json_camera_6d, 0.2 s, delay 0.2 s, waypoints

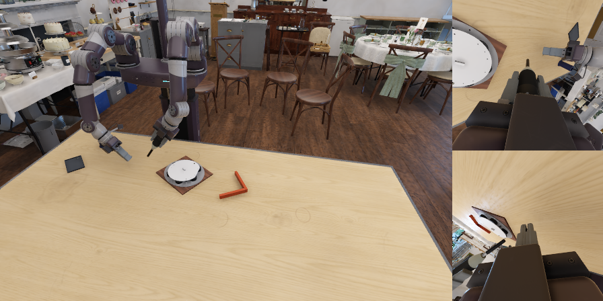R -488 37 1161, 60 69 40, -63 10 77, 2. L -310 -43 1061, -56 54 63, -76 -64 -13, 37. Base. Camera 782, 2 -80 -59
{"right": {"position": [-0.488, 0.037, 1.161], "rotation": [-0.488, 0.715, -0.500, -0.633, 0.105, 0.767], "gripper": 0.002}, "left": {"position": [-0.310, -0.043, 1.061], "rotation": [-0.332, 0.554, -0.763, -0.760, -0.636, -0.131], "gripper": 0.037}, "base": [0.000, 0.000, 0.000]}

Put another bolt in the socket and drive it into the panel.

{"right": {"position": [-0.447, 0.036, 1.163], "rotation": [-0.718, 0.695, -0.020, -0.238, -0.219, 0.946], "gripper": 0.003}, "left": {"position": [-0.310, -0.044, 1.061], "rotation": [-0.332, 0.554, -0.763, -0.760, -0.637, -0.131], "gripper": 0.028}, "base": [0.000, 0.000, 0.000]}
